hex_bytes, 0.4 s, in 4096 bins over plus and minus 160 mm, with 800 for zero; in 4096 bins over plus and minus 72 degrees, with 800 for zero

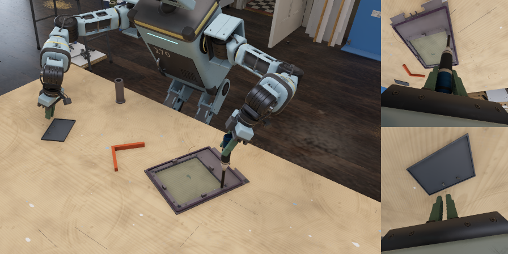R -554 926 1308, -27 96 8, -31 0 -95, 10. L 142 791 959, -43 90 -3, 6 0 -100, 30. Base. Camera 989, 2 59 80, 100 -4 0

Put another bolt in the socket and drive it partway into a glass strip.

85A83292C7BA7B2722E8B800800800800800800FFC800800800
